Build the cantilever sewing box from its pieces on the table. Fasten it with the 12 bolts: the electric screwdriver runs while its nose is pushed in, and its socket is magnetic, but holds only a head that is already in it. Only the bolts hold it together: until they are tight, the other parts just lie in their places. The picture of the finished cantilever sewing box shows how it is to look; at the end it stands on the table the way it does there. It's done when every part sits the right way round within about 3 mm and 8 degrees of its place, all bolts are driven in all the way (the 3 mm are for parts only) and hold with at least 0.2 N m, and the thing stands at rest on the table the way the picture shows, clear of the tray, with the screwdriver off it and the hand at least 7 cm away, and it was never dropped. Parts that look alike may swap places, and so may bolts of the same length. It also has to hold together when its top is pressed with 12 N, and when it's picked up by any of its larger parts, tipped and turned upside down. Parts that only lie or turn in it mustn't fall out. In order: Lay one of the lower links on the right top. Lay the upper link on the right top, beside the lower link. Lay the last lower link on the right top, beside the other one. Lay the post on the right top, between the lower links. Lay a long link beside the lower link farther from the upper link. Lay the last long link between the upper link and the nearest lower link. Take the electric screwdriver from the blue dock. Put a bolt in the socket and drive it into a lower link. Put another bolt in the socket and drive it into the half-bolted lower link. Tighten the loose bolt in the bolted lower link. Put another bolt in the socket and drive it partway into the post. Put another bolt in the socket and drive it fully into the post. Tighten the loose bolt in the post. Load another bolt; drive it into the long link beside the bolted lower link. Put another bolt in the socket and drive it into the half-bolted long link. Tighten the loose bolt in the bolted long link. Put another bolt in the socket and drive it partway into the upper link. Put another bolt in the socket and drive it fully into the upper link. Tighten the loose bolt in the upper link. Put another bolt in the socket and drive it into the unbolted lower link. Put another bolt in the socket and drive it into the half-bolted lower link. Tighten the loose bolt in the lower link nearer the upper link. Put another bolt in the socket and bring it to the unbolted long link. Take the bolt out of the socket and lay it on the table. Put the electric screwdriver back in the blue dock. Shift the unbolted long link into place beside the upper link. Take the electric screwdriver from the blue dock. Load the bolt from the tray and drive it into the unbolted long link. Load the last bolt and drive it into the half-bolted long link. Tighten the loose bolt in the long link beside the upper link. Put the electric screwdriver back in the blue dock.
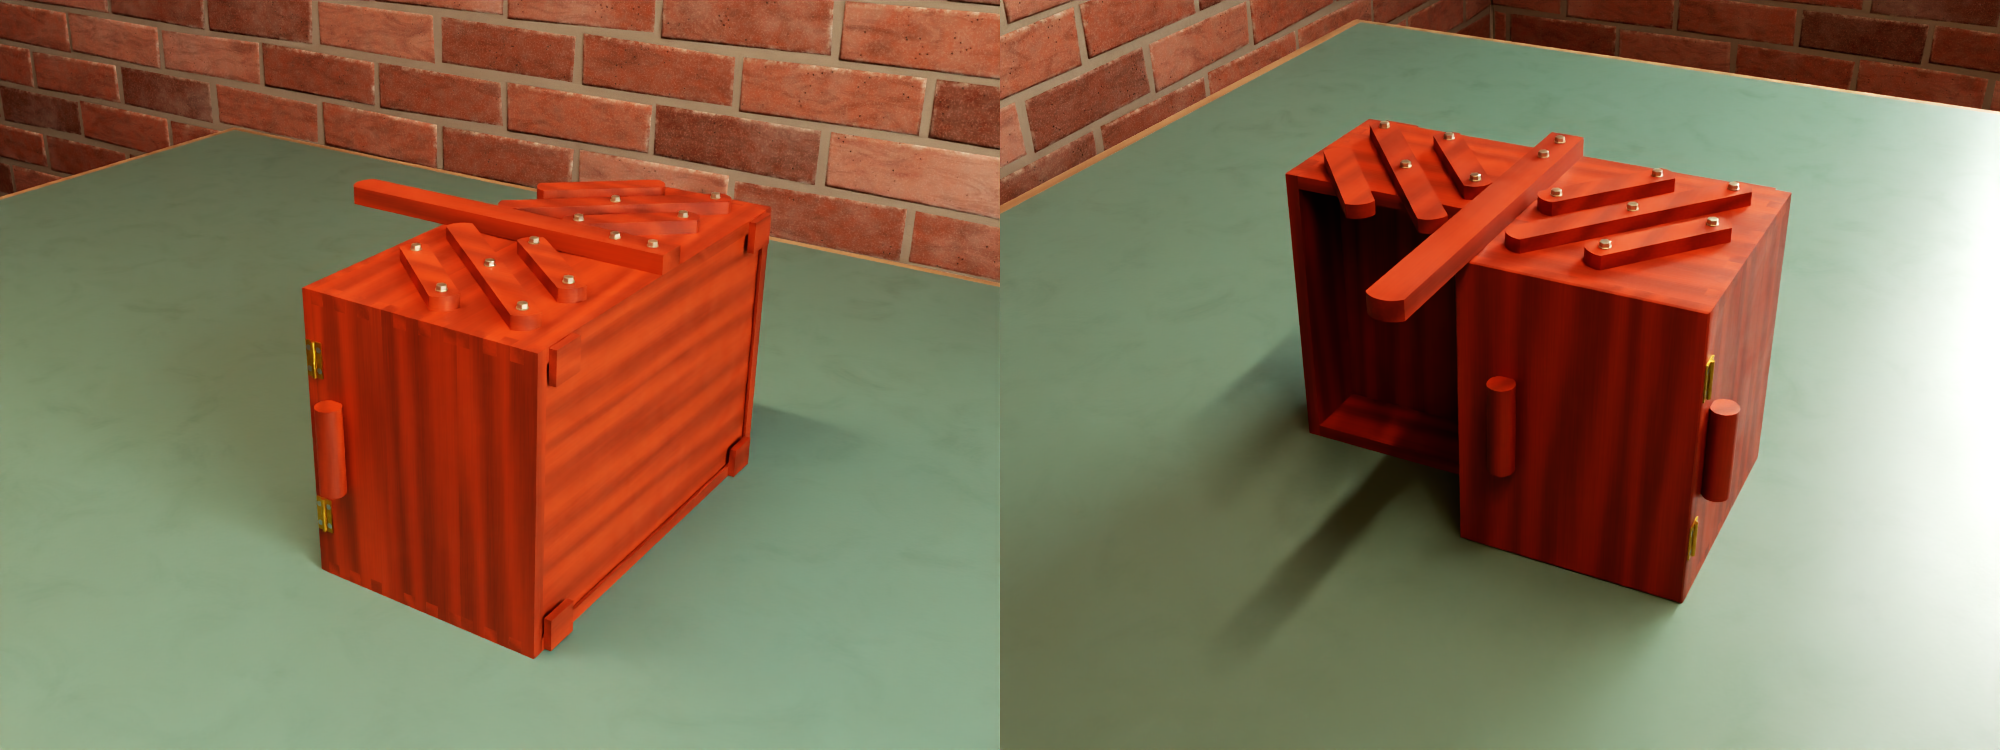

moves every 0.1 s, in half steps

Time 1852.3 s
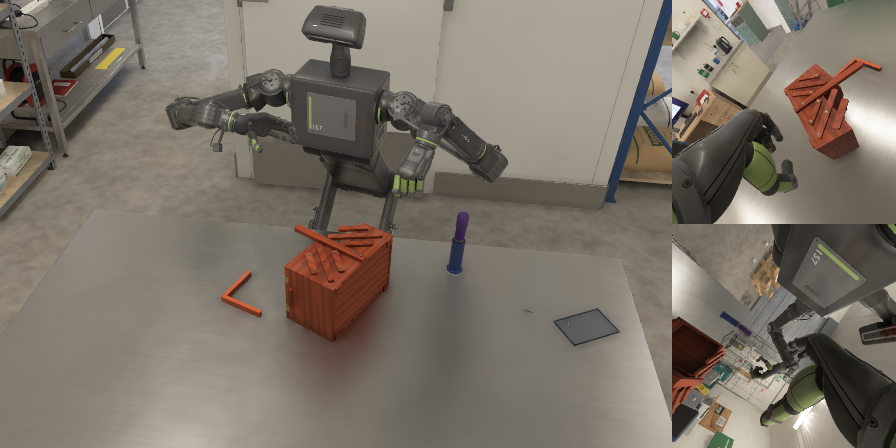C537 R458744675563511423576508564096t515488623i521606624m504606625r488607622l472605602e375763753 L548754627501600500558500582019t516477607i517430608m506456574r490460566l479461560e612757671

B482557520
B480560521
B480563522
B480565523
B479565523
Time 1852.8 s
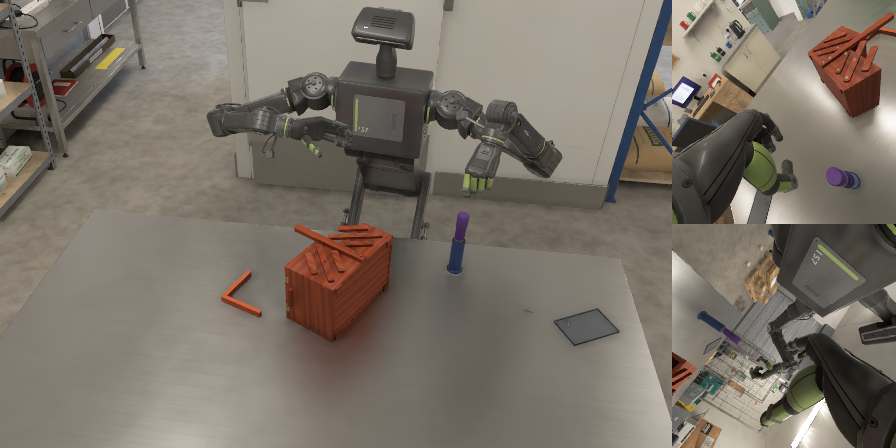C537 R504744670570511429570508571096t515488623i521606624m504606625r488606622l472605602e410763742 L597754631500600500550500587019t516477607i517430608m506456574r490460566l479461560e653757679

B479565523
B480563523
B481560522
B481558521
B483553519
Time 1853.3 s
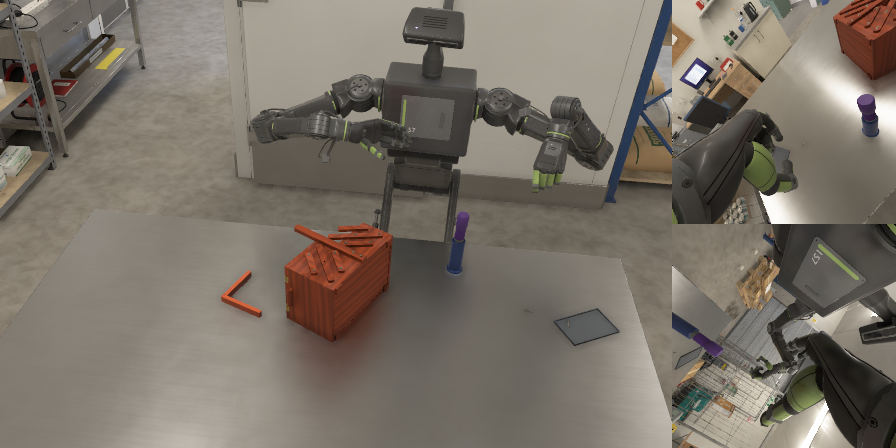C537 R546744669575511435564508576096t515488623i521606624m504606625r488607622l472605602e446763733 L642754638500600500543500590019t516477607i517430608m506456574r490460566l479461560e693757691

B485549517
B488542515
L496496501500500500500 B489535513
B491529510
L494496502 B494521507
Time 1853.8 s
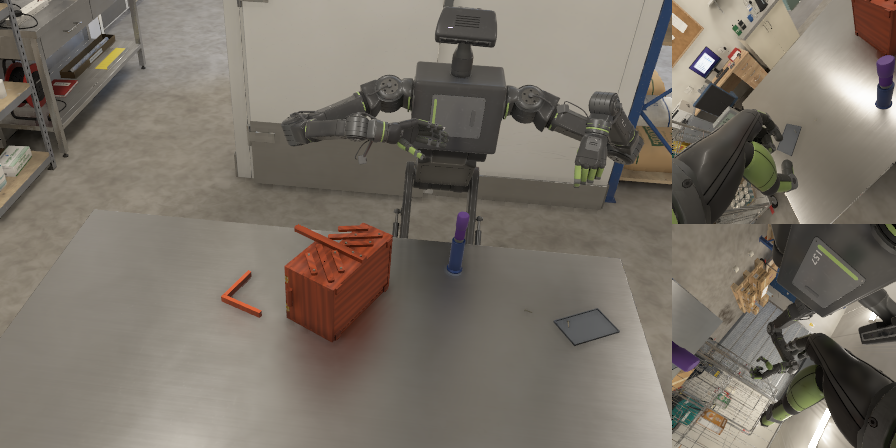C537 R569744670578511439561508579096t515488623i521606624m504606625r488607622l472605602e470763729 L667754643500600500538500592019t516477607i517430608m506456574r490460566l479461560e719757700

B496513505
hold
hold
hold
hold
